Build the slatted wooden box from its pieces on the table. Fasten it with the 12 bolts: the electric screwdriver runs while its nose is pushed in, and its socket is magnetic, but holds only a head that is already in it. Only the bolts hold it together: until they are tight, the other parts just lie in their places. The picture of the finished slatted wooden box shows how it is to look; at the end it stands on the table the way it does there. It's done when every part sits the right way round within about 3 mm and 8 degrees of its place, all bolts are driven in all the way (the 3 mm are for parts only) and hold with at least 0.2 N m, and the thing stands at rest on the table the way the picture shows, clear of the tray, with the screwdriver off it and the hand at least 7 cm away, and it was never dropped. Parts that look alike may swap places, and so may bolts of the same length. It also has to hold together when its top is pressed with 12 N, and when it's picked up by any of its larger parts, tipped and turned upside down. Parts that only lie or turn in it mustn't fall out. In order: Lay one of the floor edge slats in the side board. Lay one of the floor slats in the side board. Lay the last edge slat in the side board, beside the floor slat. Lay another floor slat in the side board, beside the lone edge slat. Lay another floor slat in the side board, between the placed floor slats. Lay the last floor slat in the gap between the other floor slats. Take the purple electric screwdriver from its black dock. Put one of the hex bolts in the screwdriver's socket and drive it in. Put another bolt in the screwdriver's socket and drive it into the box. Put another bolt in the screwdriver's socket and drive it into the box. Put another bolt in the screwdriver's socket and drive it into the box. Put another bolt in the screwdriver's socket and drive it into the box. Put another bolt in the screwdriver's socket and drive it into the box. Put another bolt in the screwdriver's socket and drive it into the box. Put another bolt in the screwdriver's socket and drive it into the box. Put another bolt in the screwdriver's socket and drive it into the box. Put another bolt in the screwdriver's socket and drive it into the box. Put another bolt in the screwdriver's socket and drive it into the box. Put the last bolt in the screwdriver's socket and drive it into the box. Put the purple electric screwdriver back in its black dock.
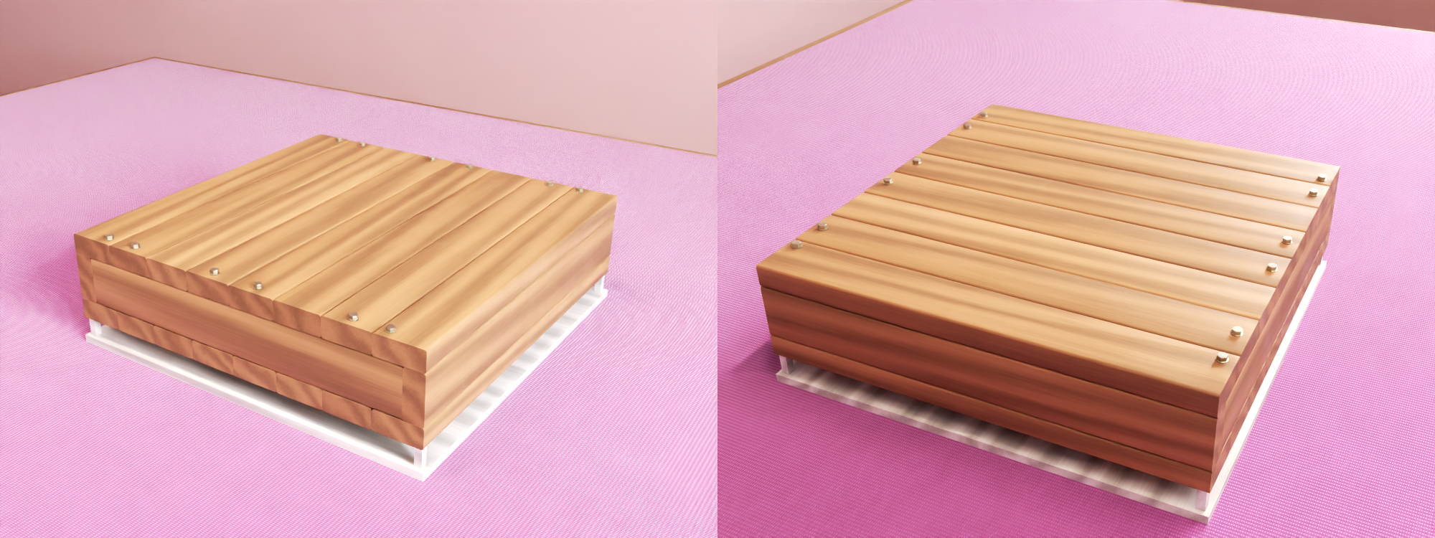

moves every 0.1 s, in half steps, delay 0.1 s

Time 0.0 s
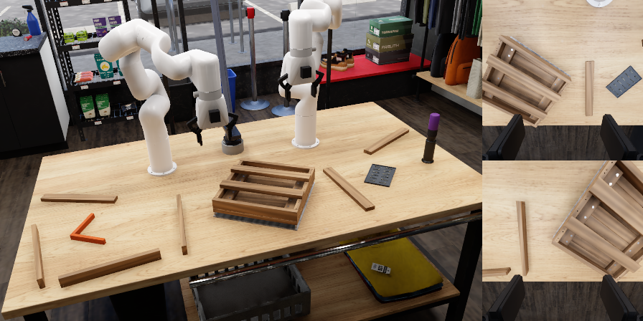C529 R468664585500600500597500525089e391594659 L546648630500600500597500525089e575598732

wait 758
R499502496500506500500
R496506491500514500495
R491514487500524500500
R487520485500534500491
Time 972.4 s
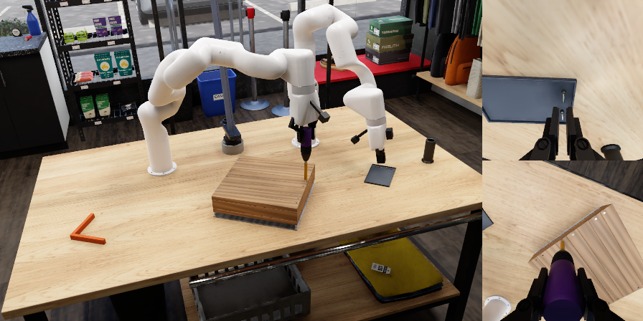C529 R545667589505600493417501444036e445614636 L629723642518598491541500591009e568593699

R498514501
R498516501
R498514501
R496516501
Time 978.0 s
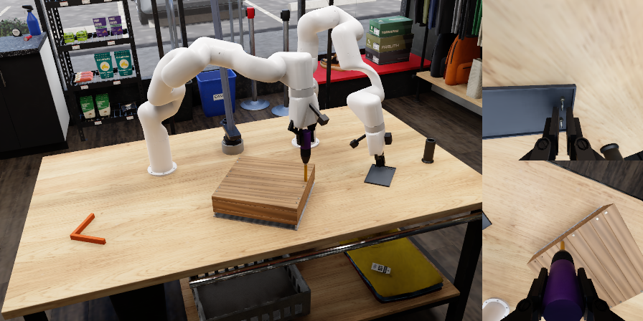C529 R545670589506600492417501444036e444612637 L629727642523597502541488590009e573594696

L500510498
L498508500498500500500
L497504495493500502500
L497500495488500505500
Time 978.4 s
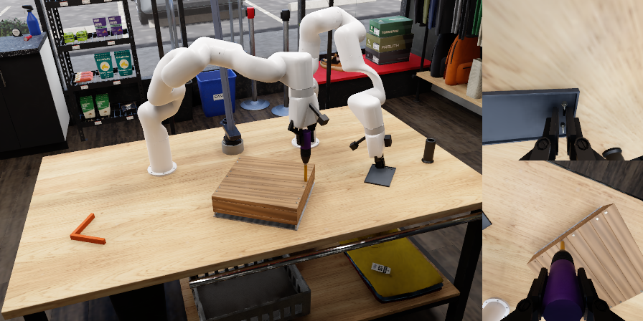C529 R545670589506600492417501444036e444612637 L629729641523597501541489591009e576595695

L499500498484500508500
L500500500486500507500
hold
hold
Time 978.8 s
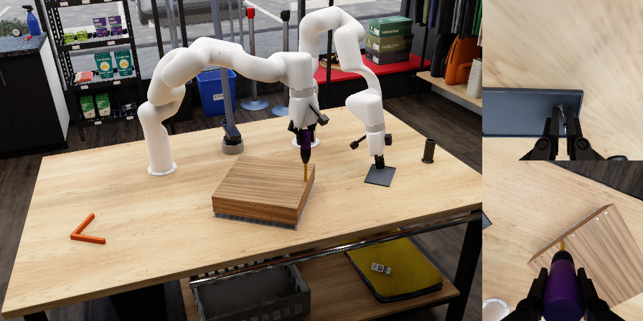C529 R545670589506600492417501444036e444612637 L628729640519598492541500591009e575595696

hold
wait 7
L500502500
L500504500
L500506500
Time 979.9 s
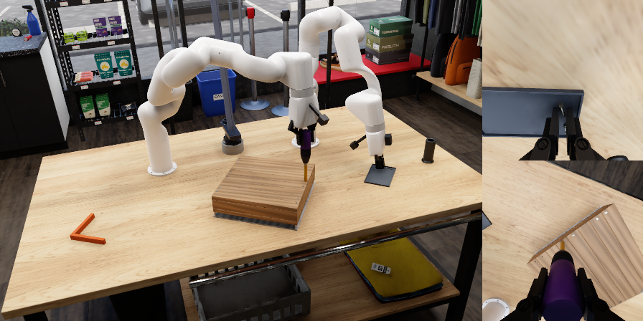C529 R545670589506600492417501444036e444612637 L628729641519598492541500591009e575595696

L500500500
hold
hold
hold
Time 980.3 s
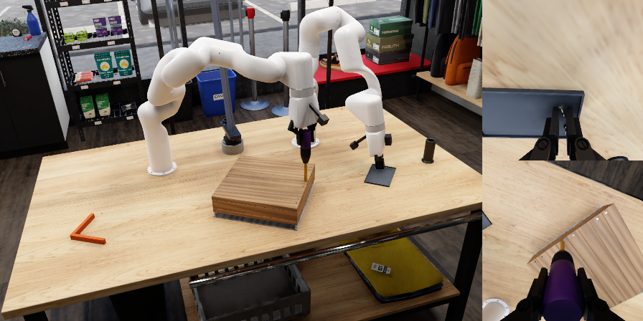C529 R545670589506600492417501444036e444612637 L628729640519598492541500591009e576595696

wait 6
L502500500500500500495
R496510501
R496498501 L502500500500500500491
R494484501
R496474501
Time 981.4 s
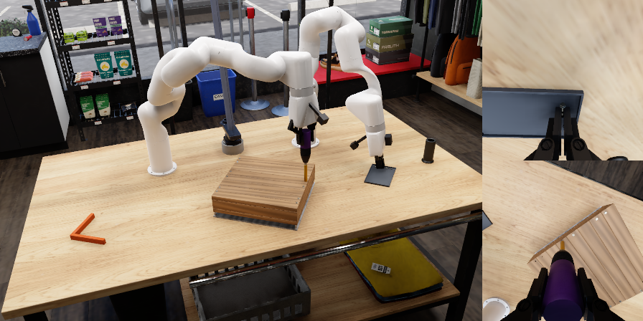C529 R545669589507600492417501444036e443612637 L628729641519598492541500591002e576595696

R496462501
R500460500
R502480500
hold
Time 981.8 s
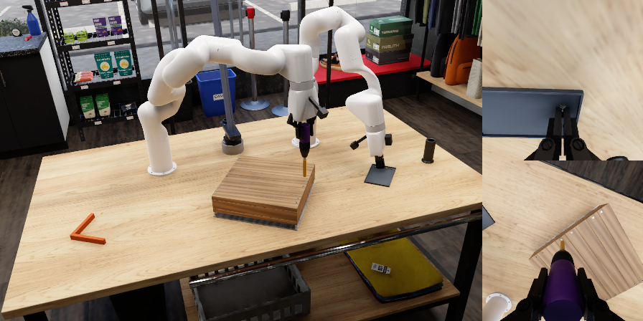C529 R544663589505600493417500444036e445613637 L628729641519598492541500591002e576595696

R500496500
hold
hold
hold
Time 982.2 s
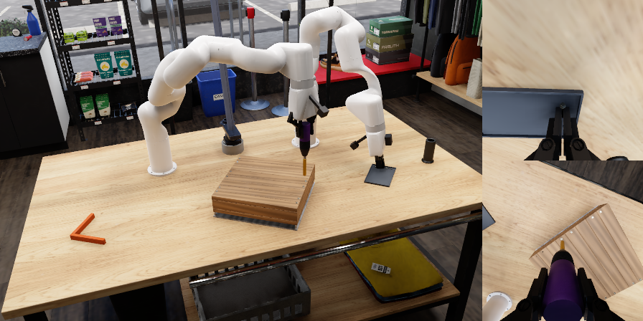C529 R544662589505600493417500444036e445613637 L628729641519598492541500591002e576595696

hold
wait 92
R498496500 L500498500
R488494499500498498500 L499486498
R474490498501492494500 L495472497
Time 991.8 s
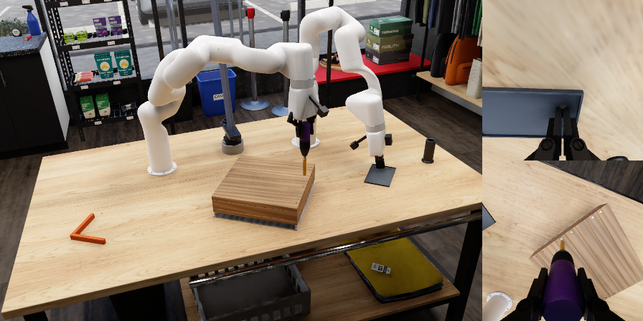C529 R544662589505600493417500444036e445613637 L628729641519598492541500591002e576595696

R450482494501486488500 L486462488499496506500
R428474492502482484500 L473460477499494512500
R410468490501478480500 L451462457499490522500
R401468492501476478500 L428470443499488531500
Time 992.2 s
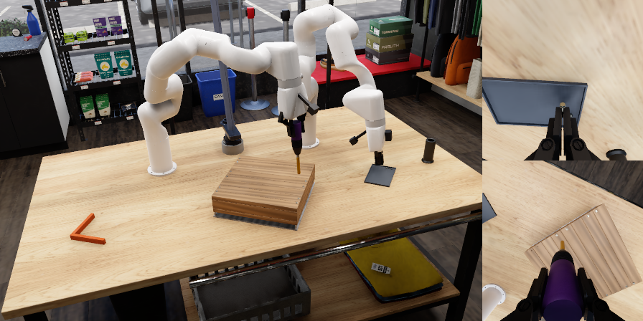C529 R535659588513599494423506437036e432603640 L626722638515599491539502592002e567593698

R407472494501478480500 L410474439498486534500
R419474492500480482500 L401474441497484536500
R441482496499484487500 L399478448499484537500
R458488496500490492500 L401478451499486537500
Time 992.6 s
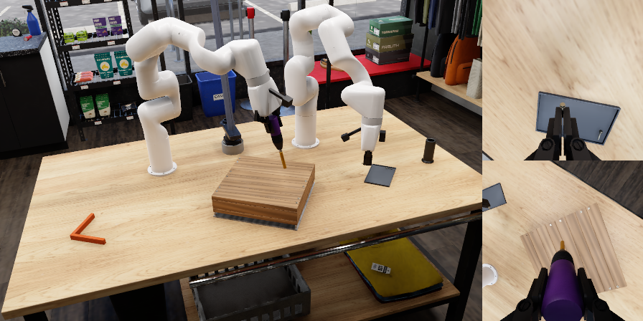C529 R517654587528596498436517425036e415595653 L609716627493599490528511595002e563593699

R480490499 L400478455501486537500
R490494498500500498500 L401476459501486537500
L400476461503486538500
L403474458503486538500
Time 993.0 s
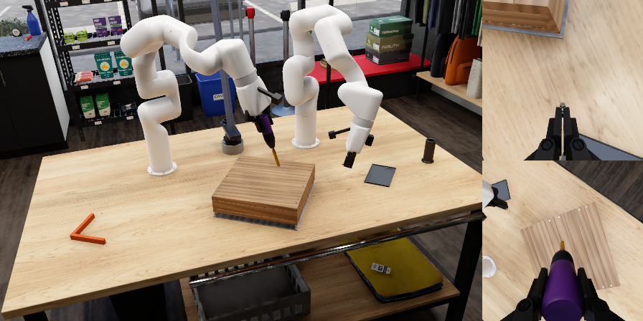C529 R511652586532595499440519423036e411593657 L587712617469594489515516598002e562593698

L402474453505486538500
L405476450507486539500
L405476452507486539500
L408474455507486537500
